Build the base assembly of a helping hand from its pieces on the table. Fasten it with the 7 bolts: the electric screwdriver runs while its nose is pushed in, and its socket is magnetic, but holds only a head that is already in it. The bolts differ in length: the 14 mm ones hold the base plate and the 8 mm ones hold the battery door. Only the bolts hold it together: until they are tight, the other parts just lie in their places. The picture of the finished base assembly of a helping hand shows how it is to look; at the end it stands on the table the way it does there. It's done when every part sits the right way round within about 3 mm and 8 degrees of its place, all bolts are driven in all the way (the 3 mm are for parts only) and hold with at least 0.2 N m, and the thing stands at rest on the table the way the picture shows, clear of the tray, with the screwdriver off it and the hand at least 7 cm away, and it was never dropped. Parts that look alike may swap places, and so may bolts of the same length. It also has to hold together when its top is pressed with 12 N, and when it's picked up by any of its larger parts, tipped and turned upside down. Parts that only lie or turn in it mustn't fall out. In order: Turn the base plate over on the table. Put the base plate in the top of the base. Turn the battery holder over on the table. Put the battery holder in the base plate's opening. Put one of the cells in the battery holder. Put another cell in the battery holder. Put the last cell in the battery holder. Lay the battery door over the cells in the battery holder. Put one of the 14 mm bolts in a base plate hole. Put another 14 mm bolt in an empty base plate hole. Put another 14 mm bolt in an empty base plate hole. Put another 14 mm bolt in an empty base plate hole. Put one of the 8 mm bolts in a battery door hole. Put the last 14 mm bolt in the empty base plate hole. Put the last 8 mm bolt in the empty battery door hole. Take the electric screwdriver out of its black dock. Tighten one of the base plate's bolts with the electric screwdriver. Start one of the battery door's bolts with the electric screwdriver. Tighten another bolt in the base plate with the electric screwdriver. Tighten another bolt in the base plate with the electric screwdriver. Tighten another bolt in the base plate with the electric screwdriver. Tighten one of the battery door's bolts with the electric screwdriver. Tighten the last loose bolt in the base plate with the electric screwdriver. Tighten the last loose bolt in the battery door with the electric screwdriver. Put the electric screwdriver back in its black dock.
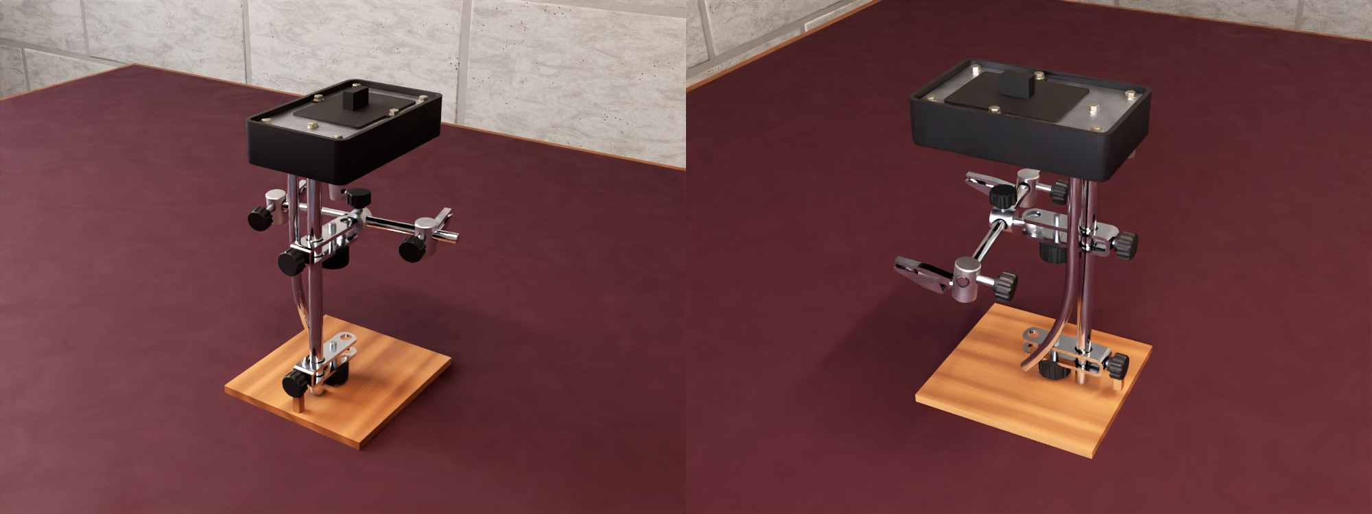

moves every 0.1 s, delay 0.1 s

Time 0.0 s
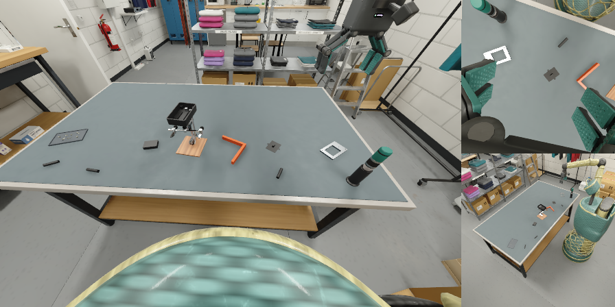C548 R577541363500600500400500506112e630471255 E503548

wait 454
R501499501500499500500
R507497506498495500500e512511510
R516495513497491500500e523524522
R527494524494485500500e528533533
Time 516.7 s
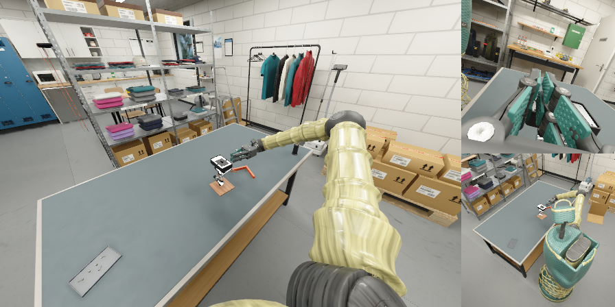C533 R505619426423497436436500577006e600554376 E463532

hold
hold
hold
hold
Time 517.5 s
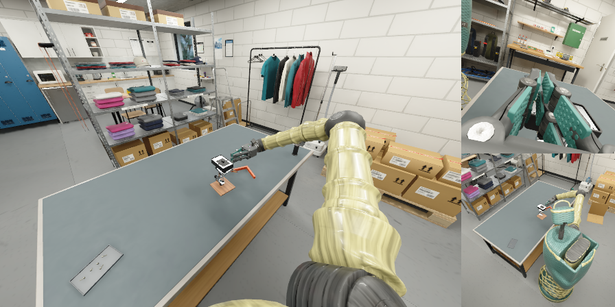C533 R506619427423497436436500577006e601554377 E463532

hold
hold
hold
hold
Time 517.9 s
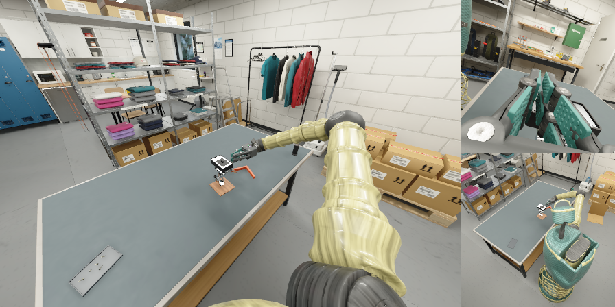C533 R506619427423497436436500577006e600554377 E463532

hold
hold
hold
hold
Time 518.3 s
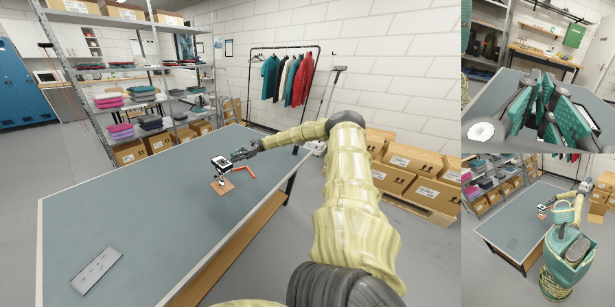C533 R506619427423497436436500577006e601554377 E463532

hold
hold
hold
hold
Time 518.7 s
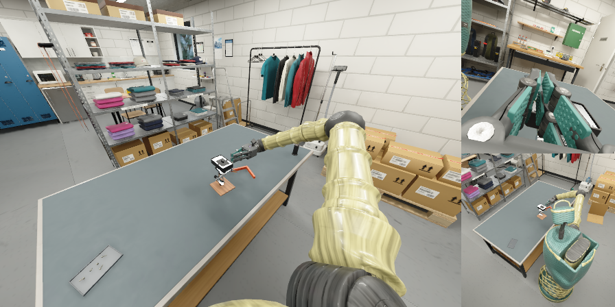C533 R506619427423497436436500577006e601554377 E463532

hold
hold
hold
hold
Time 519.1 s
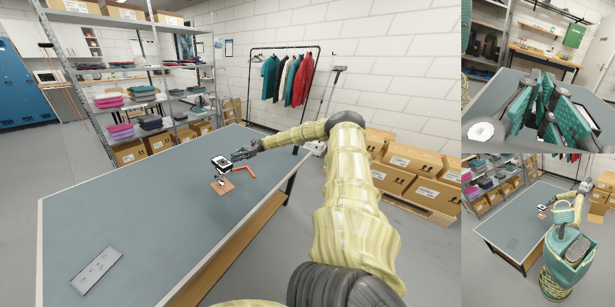C533 R506619427423497436436500577006e601554377 E463532

hold
hold
hold
hold
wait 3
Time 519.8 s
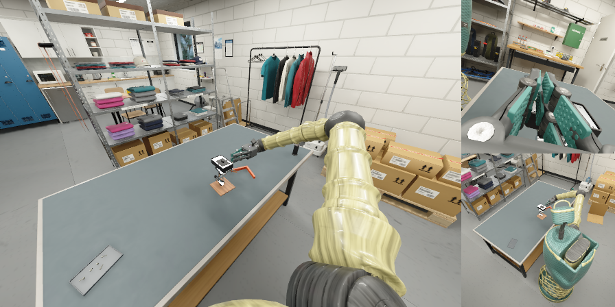C533 R506619427423497436436500577006e601554377 E463532

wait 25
R499500500
R497501501
R495502501
R495503501
R496503502
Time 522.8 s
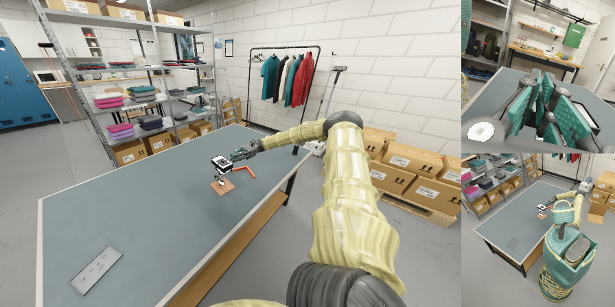C533 R505620428423497436436500577006e599555378 E463532

hold
hold
R499500499
hold
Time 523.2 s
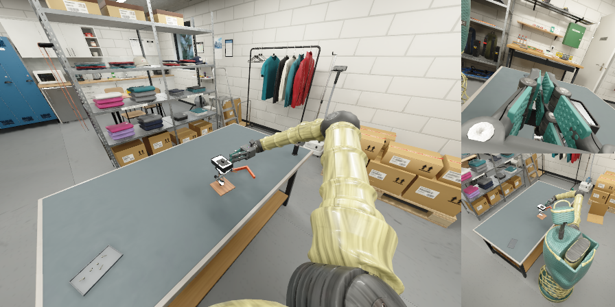C533 R504621428423497436436500577006e598555379 E463532

R499501499
hold
R500500499
R500500500
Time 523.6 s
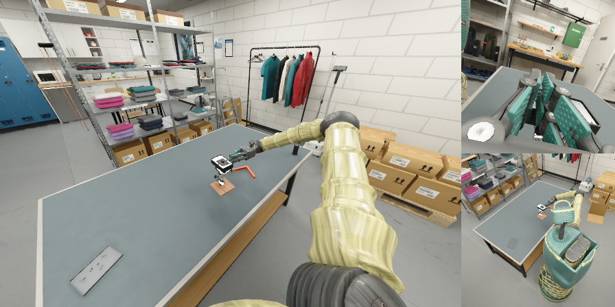C533 R504622428423497436436500577006e598555379 E463532

hold
R499501499
hold
hold
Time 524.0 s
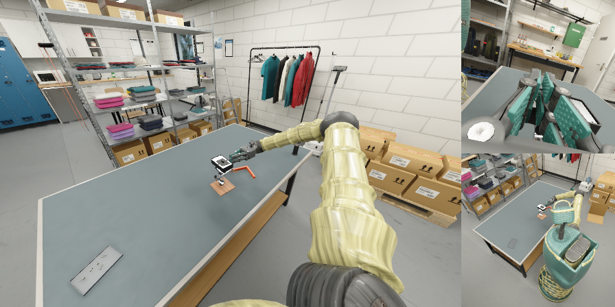C533 R504622428423497436436500577006e598555379 E463532

R500500499
hold
hold
R499501500
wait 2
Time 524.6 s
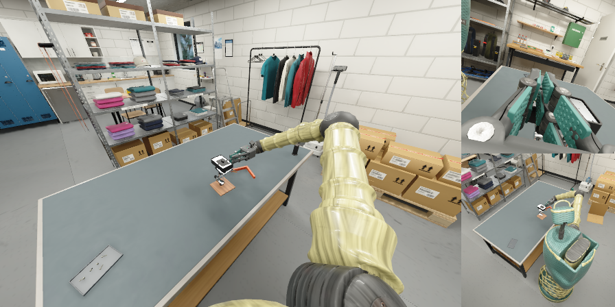C533 R504623428423497436436500577006e598556379 E463532

R500500499
hold
hold
hold
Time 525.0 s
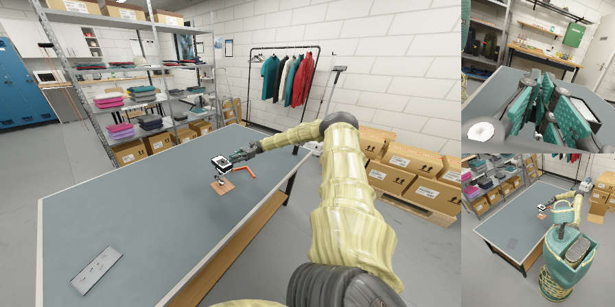C533 R504623428423497436436500577006e598556379 E463532

Re491489502
hold
R499500499500500499500
hold
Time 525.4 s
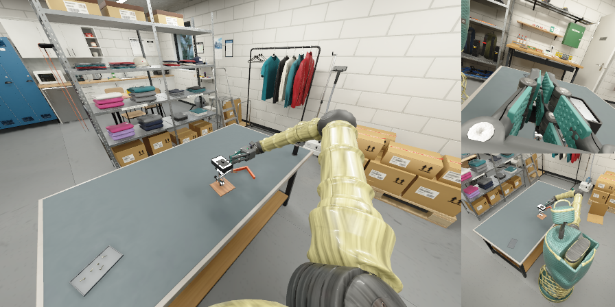C533 R504624428423497436436500577006e596554380 E463532

hold
hold
R499499500
hold
